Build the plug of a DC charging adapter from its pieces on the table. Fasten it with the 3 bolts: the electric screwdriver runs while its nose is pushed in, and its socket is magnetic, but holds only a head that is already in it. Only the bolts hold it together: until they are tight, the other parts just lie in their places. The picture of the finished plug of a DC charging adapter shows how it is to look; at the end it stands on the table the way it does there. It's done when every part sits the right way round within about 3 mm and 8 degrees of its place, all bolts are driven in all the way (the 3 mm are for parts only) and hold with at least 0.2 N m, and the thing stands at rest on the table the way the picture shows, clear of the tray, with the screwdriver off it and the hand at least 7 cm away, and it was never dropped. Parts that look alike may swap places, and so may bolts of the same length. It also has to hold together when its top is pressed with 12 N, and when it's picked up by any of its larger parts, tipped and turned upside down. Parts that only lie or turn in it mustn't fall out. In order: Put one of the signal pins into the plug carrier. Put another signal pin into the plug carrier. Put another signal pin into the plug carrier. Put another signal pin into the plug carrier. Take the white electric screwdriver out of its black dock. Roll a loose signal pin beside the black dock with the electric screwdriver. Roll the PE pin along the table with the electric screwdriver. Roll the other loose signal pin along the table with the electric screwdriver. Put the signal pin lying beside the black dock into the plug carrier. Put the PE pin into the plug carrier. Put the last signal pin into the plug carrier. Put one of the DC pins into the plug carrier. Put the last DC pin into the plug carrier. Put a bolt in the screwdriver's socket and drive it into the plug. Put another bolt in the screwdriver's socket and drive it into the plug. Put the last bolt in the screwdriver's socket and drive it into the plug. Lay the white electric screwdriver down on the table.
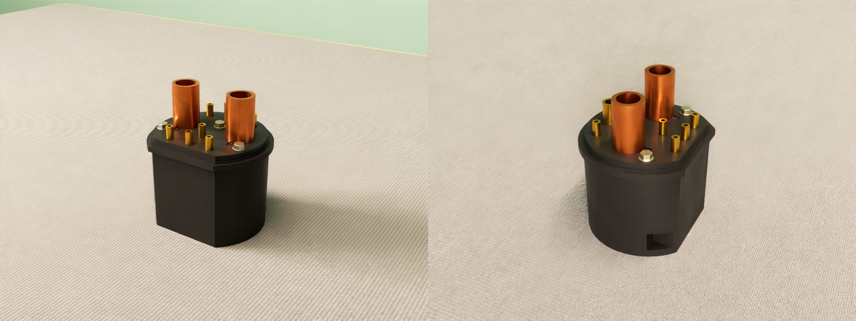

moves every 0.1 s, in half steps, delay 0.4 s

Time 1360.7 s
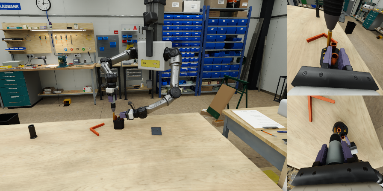C519 R436612554500600502538498593037e411549631 L448644559403518514514498599020e560608590

hold
hold
hold
hold
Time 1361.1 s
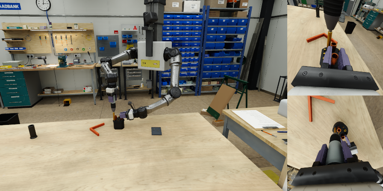C519 R436612554499600502538498593037e411549631 L448644559403518514514498599020e560608590

hold
hold
hold
Re533646530
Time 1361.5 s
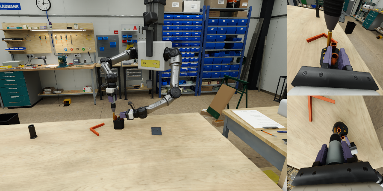C519 R436612554499600502537498593037e411549631 L448644559403518515515498599020e560608590

hold
R494522506
hold
R493516504
R497508504
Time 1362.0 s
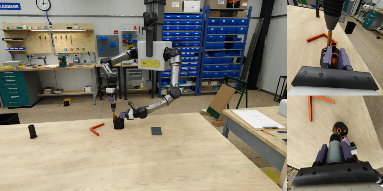C519 R437612554499600502536498593037e413554631 L448644559403518515514498599020e561608590

R497498504
R497484502
R497476502
R497460499
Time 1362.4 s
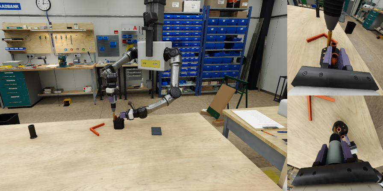C519 R436612554501600501537498593037e415566634 L448644559403518514514498599020e560608590

R499446498 L499500498500500500500
R503442501
R501454502 L500500500
R500468500
